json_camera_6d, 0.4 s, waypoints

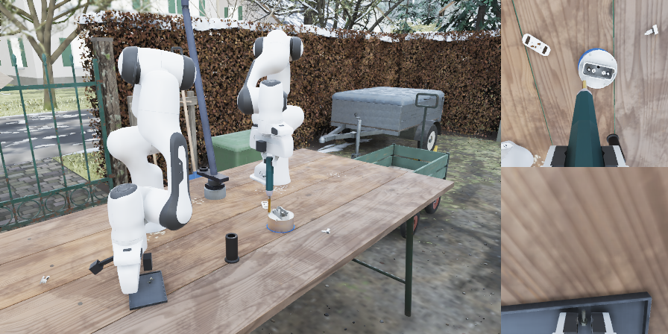R -325 326 1004, 0 95 30, -22 -30 93, 11. L 70 -21 1302, 0 96 29, 61 23 -75, 28. Camera 1387, 0 -95 -30
{"right": {"position": [-0.325, 0.326, 1.004], "rotation": [-0.975, 0.070, -0.212, -0.223, -0.296, 0.929], "gripper": 0.011}, "left": {"position": [0.070, -0.021, 1.302], "rotation": [0.789, -0.180, 0.587, 0.614, 0.232, -0.754], "gripper": 0.028}}

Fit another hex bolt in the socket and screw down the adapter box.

{"right": {"position": [-0.325, 0.326, 1.004], "rotation": [-0.975, 0.070, -0.212, -0.223, -0.296, 0.929], "gripper": 0.007}, "left": {"position": [0.071, -0.022, 1.304], "rotation": [0.789, -0.180, 0.587, 0.614, 0.233, -0.754], "gripper": 0.000}}
